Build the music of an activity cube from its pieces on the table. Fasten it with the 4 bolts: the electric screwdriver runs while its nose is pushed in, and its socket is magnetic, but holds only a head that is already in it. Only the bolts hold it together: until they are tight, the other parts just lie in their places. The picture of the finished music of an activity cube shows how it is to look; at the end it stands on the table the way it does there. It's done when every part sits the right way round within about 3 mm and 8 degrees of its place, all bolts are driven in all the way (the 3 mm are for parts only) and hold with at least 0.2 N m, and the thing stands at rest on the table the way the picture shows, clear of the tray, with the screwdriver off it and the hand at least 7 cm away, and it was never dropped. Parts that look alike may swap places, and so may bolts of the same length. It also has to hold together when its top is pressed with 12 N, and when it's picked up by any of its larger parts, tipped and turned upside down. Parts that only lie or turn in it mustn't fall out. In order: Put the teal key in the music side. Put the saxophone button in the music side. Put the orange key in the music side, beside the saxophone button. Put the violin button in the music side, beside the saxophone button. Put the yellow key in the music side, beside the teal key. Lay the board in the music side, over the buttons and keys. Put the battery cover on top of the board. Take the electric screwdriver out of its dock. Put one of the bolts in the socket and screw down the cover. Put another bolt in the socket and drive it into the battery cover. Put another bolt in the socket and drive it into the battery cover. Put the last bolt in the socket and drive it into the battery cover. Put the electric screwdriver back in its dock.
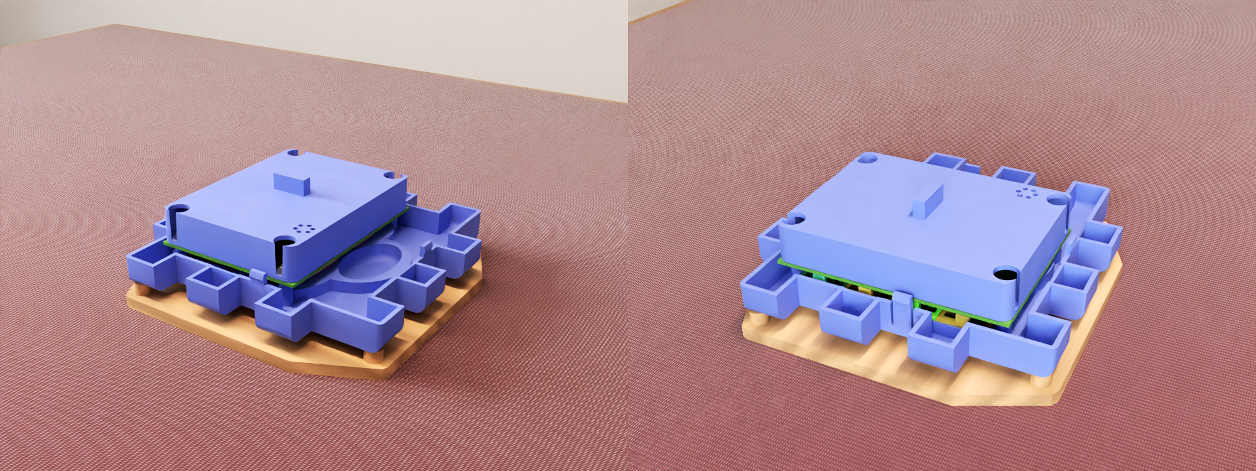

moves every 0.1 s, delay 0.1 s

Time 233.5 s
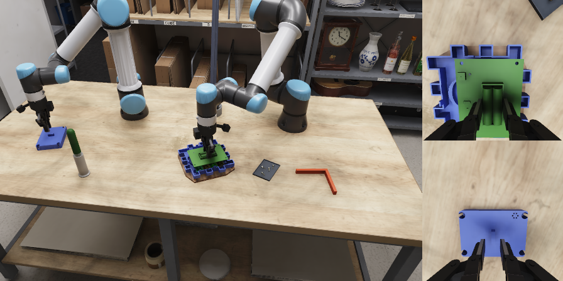C538 R313714556499600500486500599026 L499715502500600501529501404033

hold
hold
hold
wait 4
L500500500
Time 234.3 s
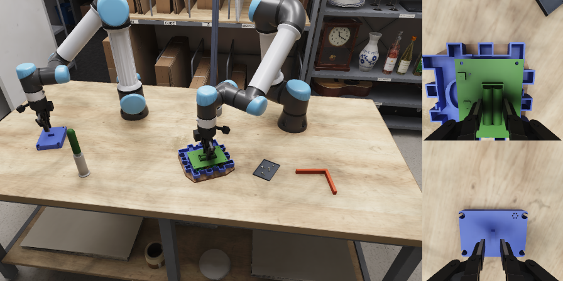C538 R313714556499600500486500599026 L499716502500600501530501404033

hold
hold
L500500500
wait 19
L500501500
L500503500
L500505500499500500500
L500506500
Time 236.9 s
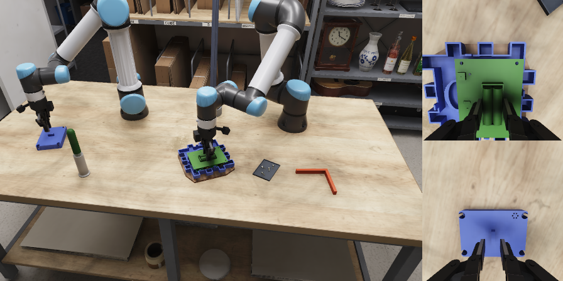C538 R313714556499600500486500599026 L499717502500600501530501404033

L500506500
L499505501
L499504501
L500500500
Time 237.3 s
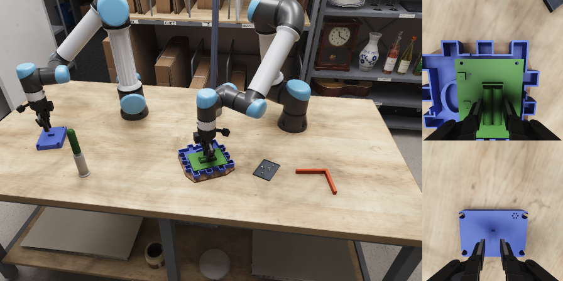C538 R313714556499600500486500599026 L499719502500600500530500404033

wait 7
L500500500500500500519
hold
hold
hold
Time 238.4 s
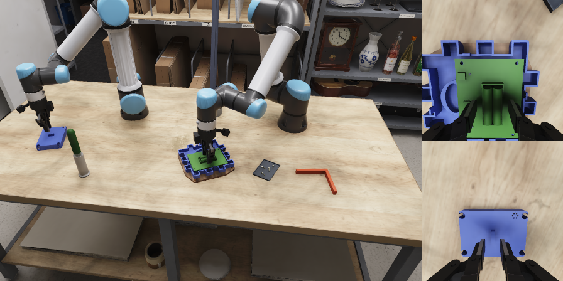C538 R313714556499600500486500599026 L499719502500600500530500404052

L500499500
L500494500
L500487500
L500480500
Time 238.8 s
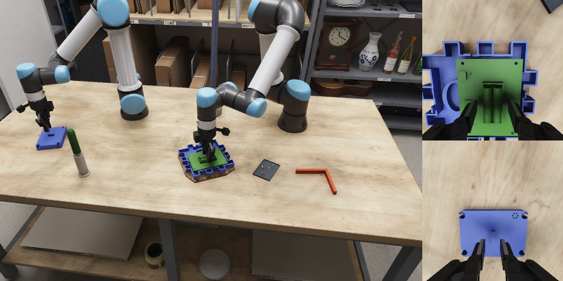C538 R313714556499600500486500599026 L499718502500600500530500404052

L499477500
L499479500
L500483499
L500490499
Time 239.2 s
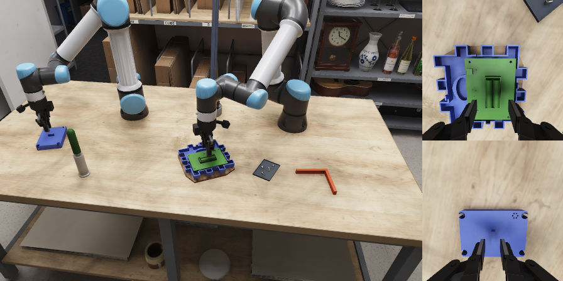C538 R313714556499600500486500599026 L499708502500600500530500404052

hold
hold
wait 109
R501504501
R502510502
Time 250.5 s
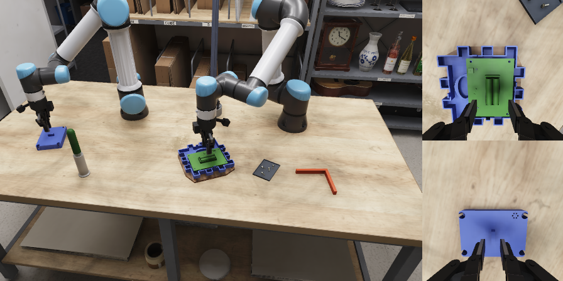C538 R313714556499600500486500599026 L499707502500600500530500404052

R502514502501501499500
R501514502
R501513501
R500512500
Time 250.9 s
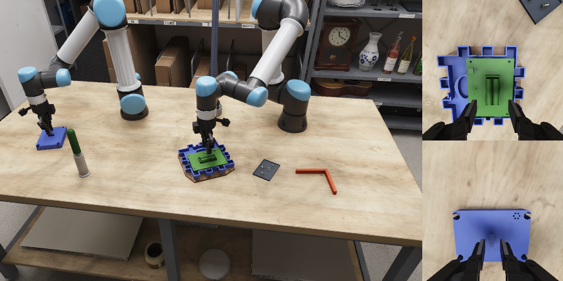C538 R313719556500600501487499599026 L499707502500600500530500404052

R500508499
R500503499
hold
hold
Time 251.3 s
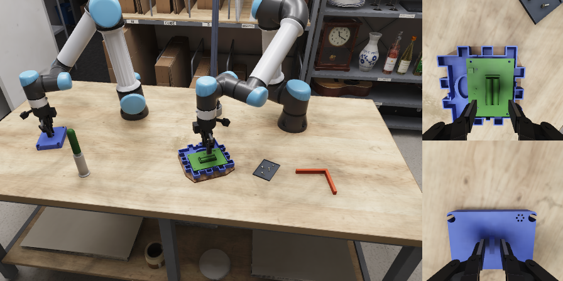C538 R313723556500600501487499599026 L499707502500600500530500404052

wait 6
R500500500500500500475
hold
hold
hold
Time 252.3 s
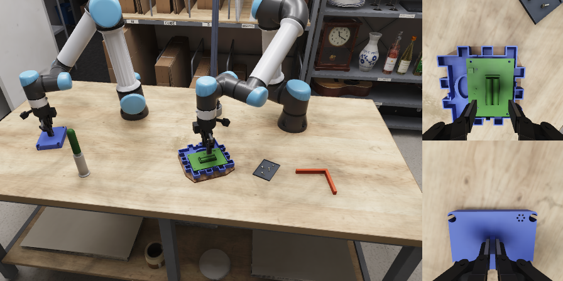C538 R313723556500600501486500599008 L499707502500600500530500404052

R500499501
R499492500
R499484499
R499480500
R500483501
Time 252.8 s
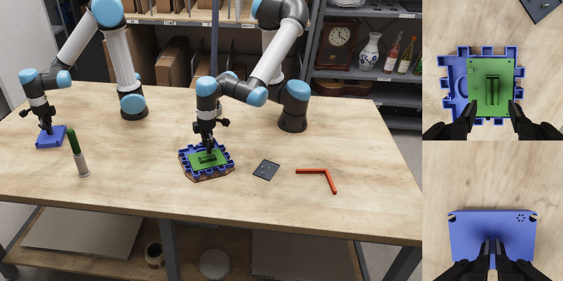C538 R313719556500600500487500599007 L499707502500600500530500404052

R500490501
R500497500
hold
hold
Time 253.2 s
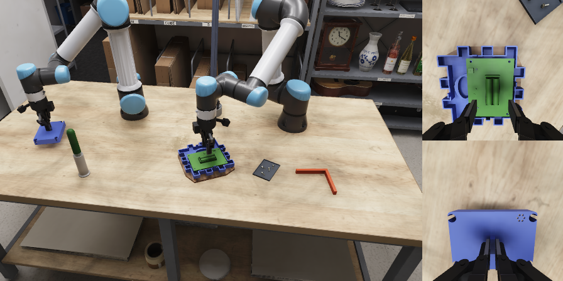C538 R313715556500600501487499599007 L499707502500600500530500404052

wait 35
R500497500 L502500500500501500460
R500488499500499500500 L508500500500506500460
R502479498500497500500 L516501499500513500469
R512471496500490500500 L526501497500521500500
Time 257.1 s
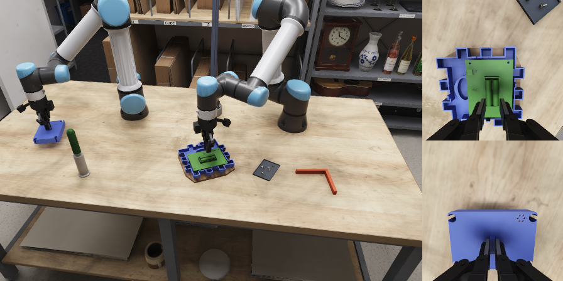C538 R313713556500600500486500599007 L500707502500600500526500403012

R524470492500482500500 L534502496500528499500
R535479488500474500500 L537503495500531499500
R542492486500469499500 L537504495500532499500
R544498486500467499500 L538504495500533499500
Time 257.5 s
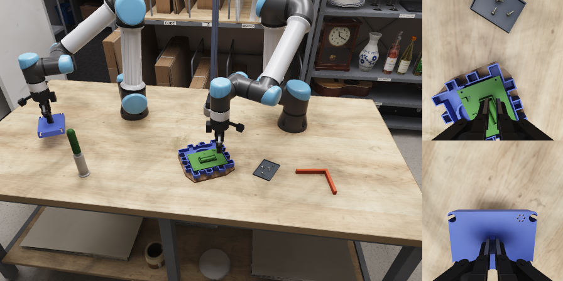C538 R322702553499600500462499592007 L514708500500600500488500401011

R542499487500467499500 L538503495500533499500
R544499486499466499500 L538502495500533499500
R545500484499467499500 L537501495500533499500
R545500484500467499500 L538500495500533499500
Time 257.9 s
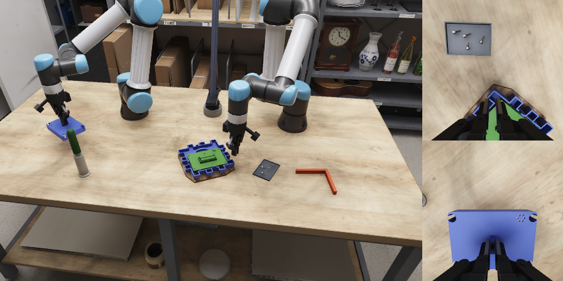C538 R341701546499600500422500562007 L530709497499600501442500419011

R544500484500467499500 L539499494500533499500
R544502485500467499500 L540499493500533499500
R544502485499467499500 L540501493500533499500
R542500484499467499500 L538504494500533499500
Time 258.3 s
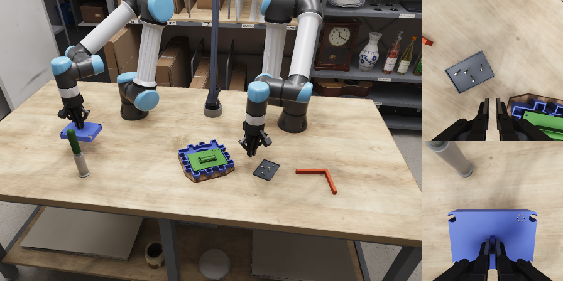C538 R361702538500600500401500516007 L547709494499600501410499457011

R542499483499467499500 L536510496500532499500
R542499485500467499500 L528521498500524499500
R543498486500467499500 L518529500500516499500
R543499486499467499500 L509529500500509499500
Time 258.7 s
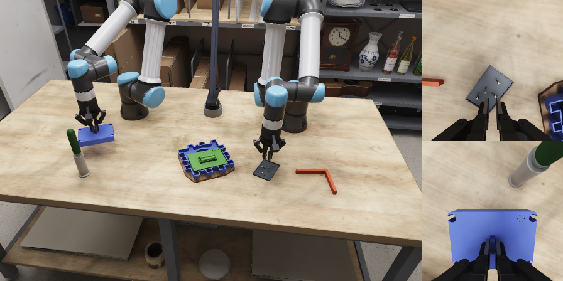C538 R379702531500600500406500467007 L562714492499600501400499500011

R543500485499467499500 L504521500
R543499484499467499500 L501511500
R544498484500467499500
R543498484500468499500
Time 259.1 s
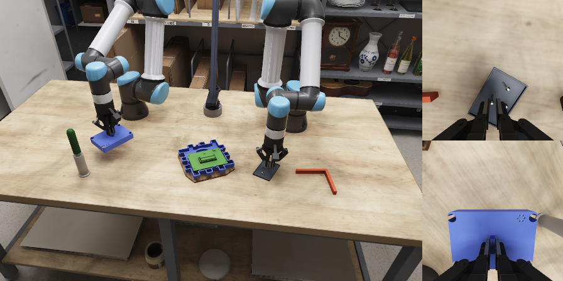C538 R398701524500600499434499425007 L565723492499600501400499508011

R542498484499468499500
R542498483499467499500
R542499483500466499500
R541499484500466499500
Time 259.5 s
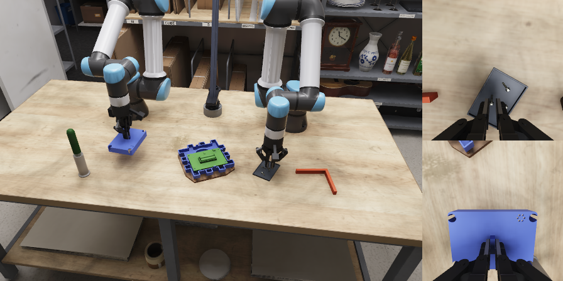C538 R417701517500600500478500403007 L564723492500600501400500508011

R541500485499467499500
R543500485499467499500
R544499486500467499500
R544498489500468499500
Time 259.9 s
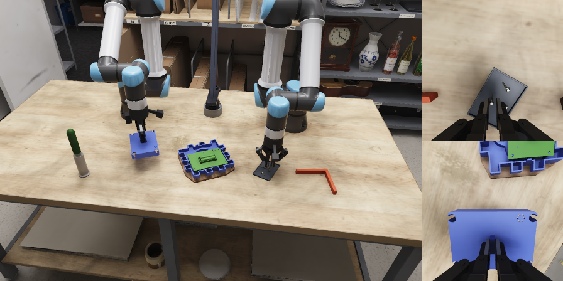C538 R435700510500600500528500404007 L564723492500600501400500508011

R545499491499467499500
R544498493499467499500
R544498494500467499500
R545497496500467499500
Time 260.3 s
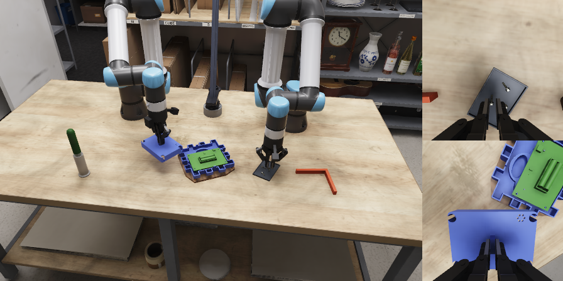C538 R454700506500600499571500430007 L564723492500600501400500508011

R546498498500468499500
R548498499499467500500
R547499500499467500500
R547500501500467499500
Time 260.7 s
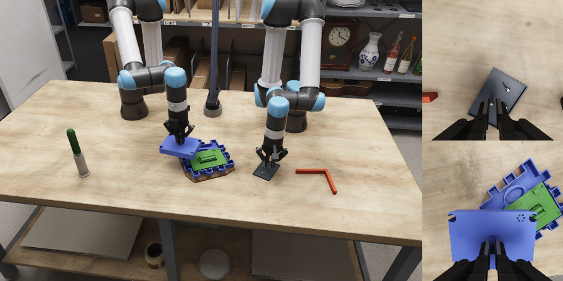C538 R474699504500600499596500473007 L564723492500600501400500508011

R545503501501469499500
R539510500500474499500
R532517499500479499500
R518520499500488499500
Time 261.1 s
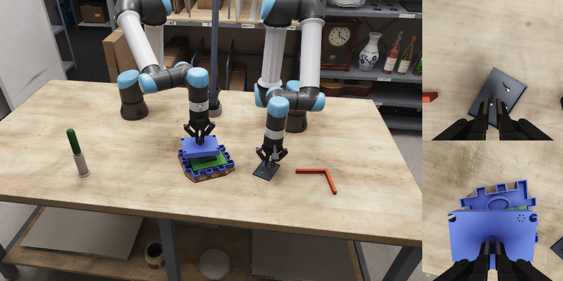C538 R494700504500600500598500519007 L564723492500600501400500508011

R506519499499495499500
R500510499499499499500
R499504499
hold
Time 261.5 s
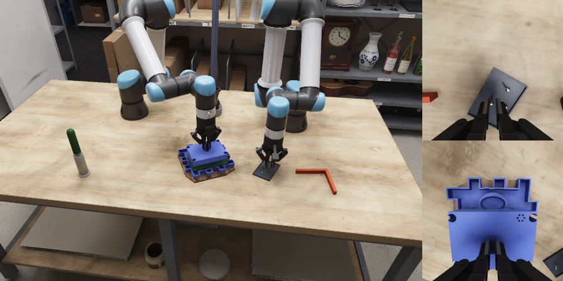C538 R499708504501600499595500530007 L564723492500600501400500507011

hold
hold
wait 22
R501502500
R501504500
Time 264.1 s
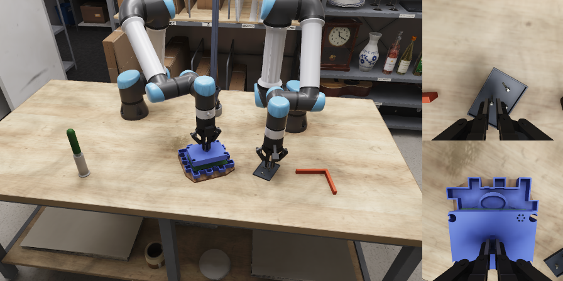C538 R499708504501600499595500530007 L564723492500600501400499508011

R500505500501500501500
R500505499
R500505499
R501505500
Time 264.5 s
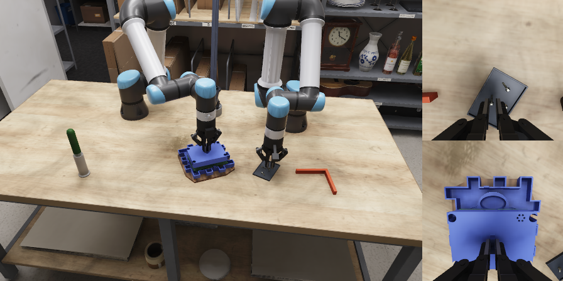C538 R499710504500600500595500530007 L564723492500600501400500508011

R501505501
R501506501
R500506500
R500506500
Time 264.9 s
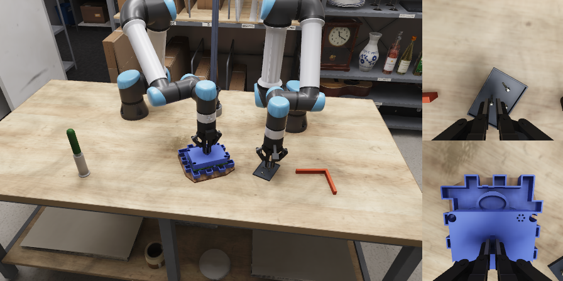C538 R499712504500600500595500530007 L564723492500600501400500508011

hold
R500500500
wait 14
R500501501500500500518
hold
hold
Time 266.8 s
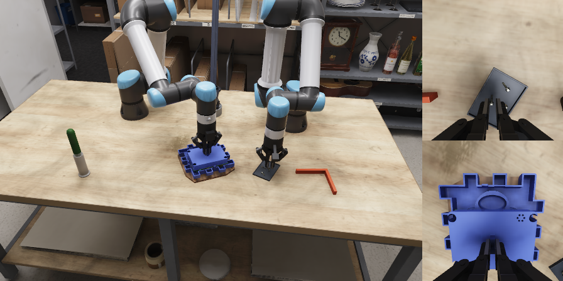C538 R499713504500600500595500530007 L564723492500600501400499508011

hold
hold
hold
hold
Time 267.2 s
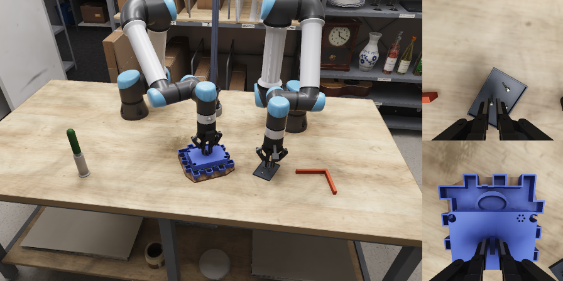C538 R499713504500600500595500530027 L564723492500600501400499508011

hold
R500497499
R499492499
R499486499
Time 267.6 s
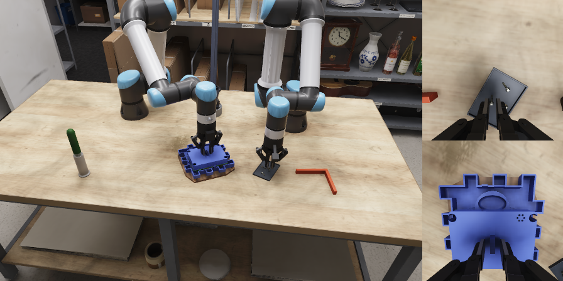C538 R499713504500600500595500530026 L564723492500600501400499508011

R500480499
R501478499
R501480500
R500486502
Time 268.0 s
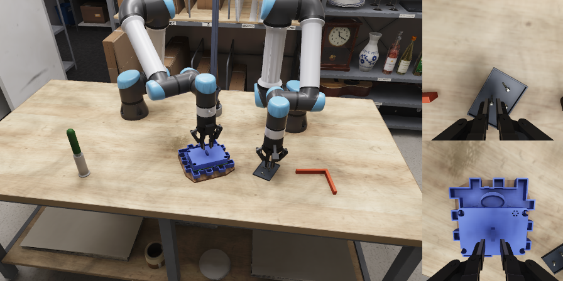C538 R499704503500600500595500530025 L564723492500600501400499508011

R500493501
hold
hold
hold
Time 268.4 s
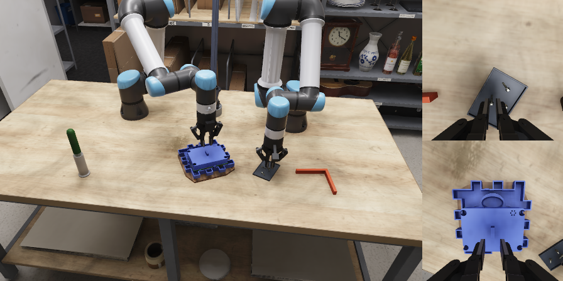C538 R499702504500600500595500530025 L564723492500600501400499508011

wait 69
R500499500500501500521
R493497499500504500500
R484494498500507500500
R471491497500512500500
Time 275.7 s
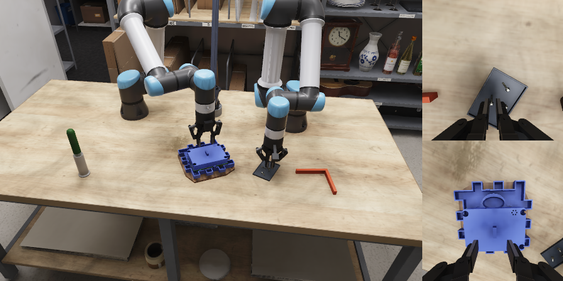C538 R497701503500600500597500526046 L564723492500600501400499508011

R461489495500517500500
R455486495500521500500
R452484496500522500500
R451483497500522500500
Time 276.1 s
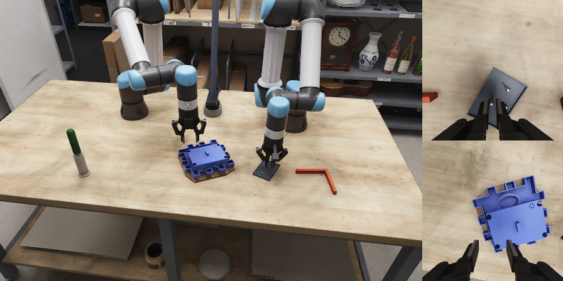C538 R480695502501600500600499499047 L564723492499600501400499508011

R451483496500522501500
R451482496500523501500
R450482495501523501500
R451484495501522501500
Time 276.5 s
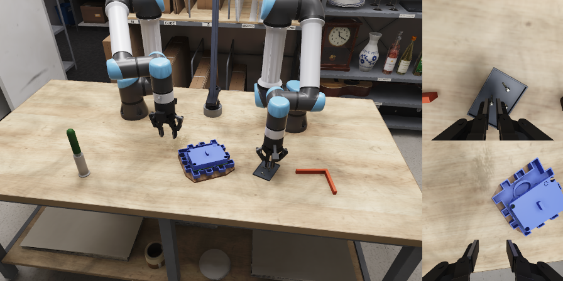C538 R458688501501600499594498466047 L564723492499600501400499508011

R451485495500523501500
R452485495500522501500
R452483494501522501500
R450481494501523501500
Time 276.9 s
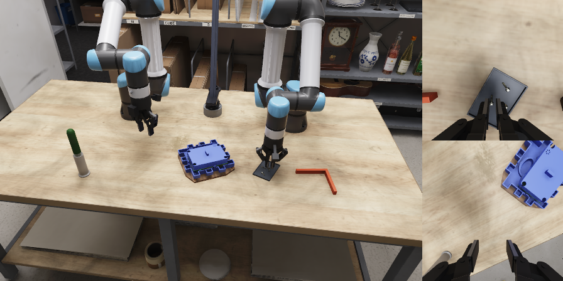C538 R437681500501600499578498437047 L564723492499600501400499508011

R449481495500523501500
R451483495500522501500
R450483494500522501500
R450484494501522501500
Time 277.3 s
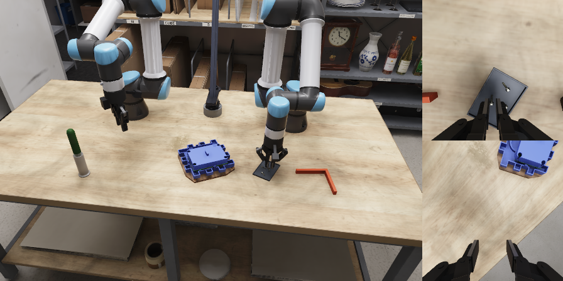C538 R415673498501600499552498414047 L564723492499600501400499508011

R449484494501523501500
R448485494501523501500
R450486494500522501500
R450485495500522501500
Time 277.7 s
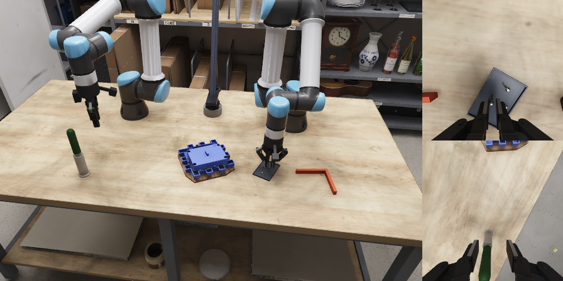C538 R393667496501600499520499402047 L564723492499600501400499508011

R450484496500522500500
R455494495500521500500
R463507496501518501500
R477516498501511501500
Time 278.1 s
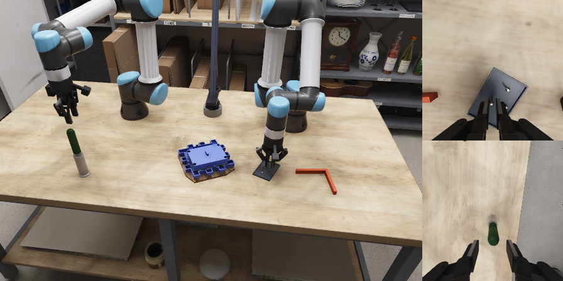C538 R373663495501600499488499401046 L564723492499600501400499508011

R490518499
R497513500
hold
hold
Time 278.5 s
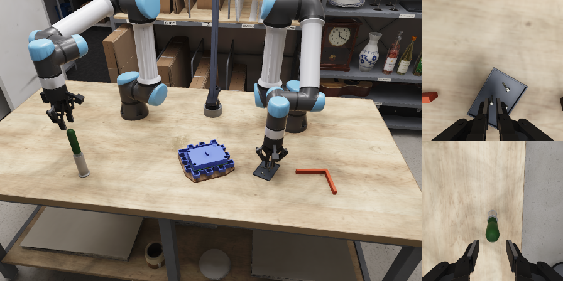C538 R368669495501600499482500402047 L564723492500600501400499508011

R501500500
hold
hold
hold
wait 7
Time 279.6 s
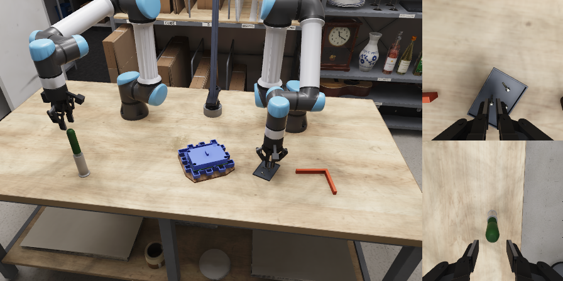C538 R368669495500600499482499402047 L564723492500600501400499508011

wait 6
R500505501
R501511502
R501516501500501500500
R501519499
R501522500
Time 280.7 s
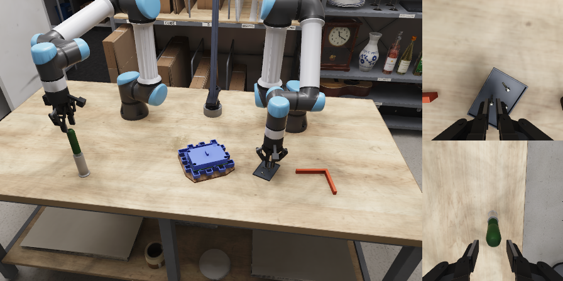C538 R369673495500600499481499402047 L564723492500600501400499508011

R501523500
R500522500
R499519501
R499512501
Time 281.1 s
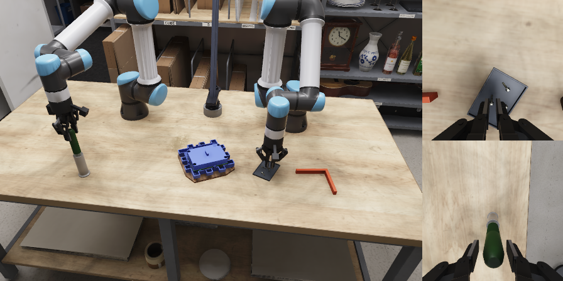C538 R369683495500600500481500402047 L564723492500600501400499508011

R499505500
hold
hold
hold
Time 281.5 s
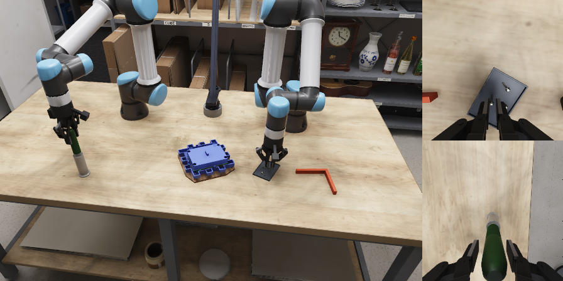C538 R369686495500600499481499402047 L564723492500600501400499508011

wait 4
R500500500500500500464
hold
hold
hold
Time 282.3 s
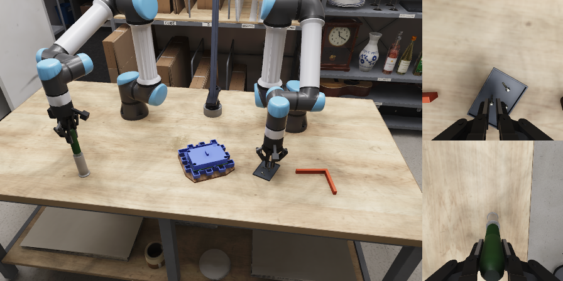C538 R369686495500600499481499402030 L564723492500600501400499508011

hold
R501495500
R501489500
R500479500
R498471499
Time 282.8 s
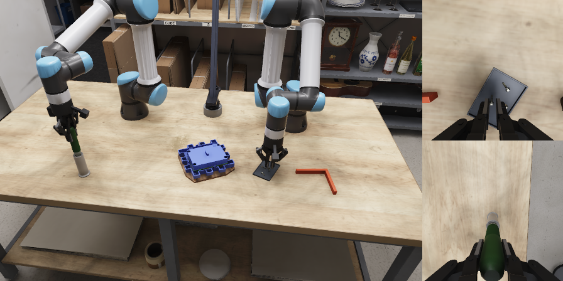C538 R369683495500600499481499402030 L564723492500600501400500508011

R499464499
R501461500
R502461500
R501462500
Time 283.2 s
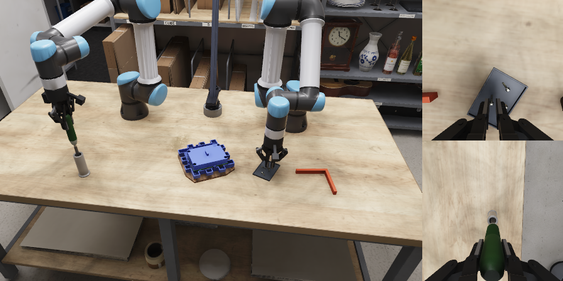C538 R369667495500600499481499402030 L564723492500600501400500508011

R500468500
R500475499
R500485499
hold
